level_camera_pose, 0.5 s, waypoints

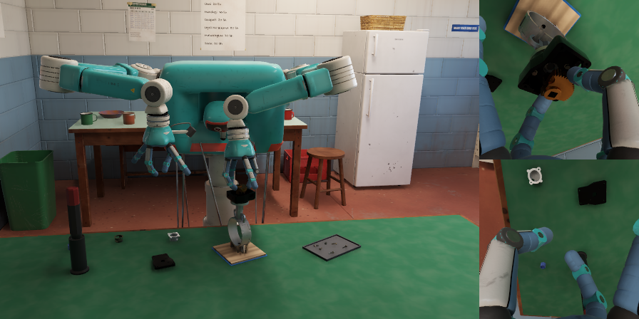R -215 346 1124, 0 100 1, -53 1 -85, 22, tips 0 -18 123, 96 0 109, 0 17 123, -96 0 109. L 10 385 1118, 8 97 -21, 92 1 39, 26, tips 0 20 123, 82 0 118, 0 -20 123, -89 0 115. Base. Camera 587, 0 27 96, 100 -1 0
R446586531500600501447501415022t500500500i500500500m500500500r500500500 L503596530508597479592501539026t500500500i500500500m500500500r500500500 B500500500

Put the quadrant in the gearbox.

Rm500499500 L503597530508597479592501539012t500495498i501500500m500506498r500500499
